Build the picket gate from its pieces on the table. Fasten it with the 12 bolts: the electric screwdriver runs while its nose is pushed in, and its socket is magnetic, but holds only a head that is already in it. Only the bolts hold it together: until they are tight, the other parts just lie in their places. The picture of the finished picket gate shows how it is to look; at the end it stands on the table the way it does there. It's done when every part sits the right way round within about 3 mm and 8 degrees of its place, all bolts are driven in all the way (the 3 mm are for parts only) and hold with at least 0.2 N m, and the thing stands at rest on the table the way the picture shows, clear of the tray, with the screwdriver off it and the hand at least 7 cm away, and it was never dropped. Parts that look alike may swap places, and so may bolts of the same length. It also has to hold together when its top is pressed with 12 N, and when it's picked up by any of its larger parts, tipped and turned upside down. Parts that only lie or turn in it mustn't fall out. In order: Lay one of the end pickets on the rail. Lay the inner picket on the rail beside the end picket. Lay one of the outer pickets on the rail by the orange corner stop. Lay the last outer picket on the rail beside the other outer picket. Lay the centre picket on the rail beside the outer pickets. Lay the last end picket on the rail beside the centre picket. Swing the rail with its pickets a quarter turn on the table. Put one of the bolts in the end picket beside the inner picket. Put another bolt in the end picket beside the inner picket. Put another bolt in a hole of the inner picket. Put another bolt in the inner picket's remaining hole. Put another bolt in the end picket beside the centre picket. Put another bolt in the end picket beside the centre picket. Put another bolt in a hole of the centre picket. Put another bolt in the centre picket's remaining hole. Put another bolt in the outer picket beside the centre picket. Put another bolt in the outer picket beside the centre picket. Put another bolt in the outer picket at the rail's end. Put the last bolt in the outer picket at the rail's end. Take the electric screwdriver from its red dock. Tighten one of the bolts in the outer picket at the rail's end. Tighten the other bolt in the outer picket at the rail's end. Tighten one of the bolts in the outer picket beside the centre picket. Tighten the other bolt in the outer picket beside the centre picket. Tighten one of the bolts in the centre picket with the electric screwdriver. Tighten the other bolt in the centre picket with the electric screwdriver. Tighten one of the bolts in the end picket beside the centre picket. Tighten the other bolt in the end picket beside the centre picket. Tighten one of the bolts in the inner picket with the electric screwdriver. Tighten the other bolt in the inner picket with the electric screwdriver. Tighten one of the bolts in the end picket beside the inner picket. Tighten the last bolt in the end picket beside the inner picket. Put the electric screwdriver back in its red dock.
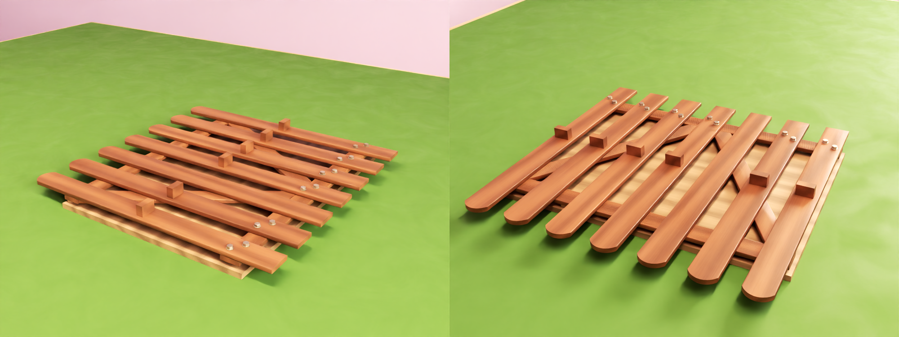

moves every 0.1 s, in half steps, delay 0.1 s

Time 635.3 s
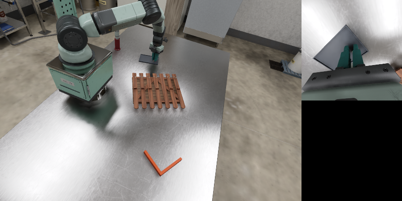C549 R531691520500600500579500439012e508580461

R502508498
R500506500
R500504500
hold
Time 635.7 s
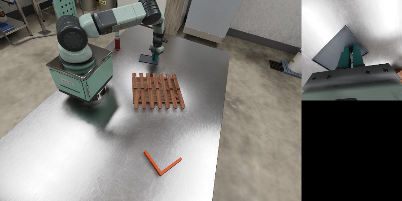C549 R531693520500600500579500439012e508582461

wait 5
R500500500500500500488
hold
hold
hold
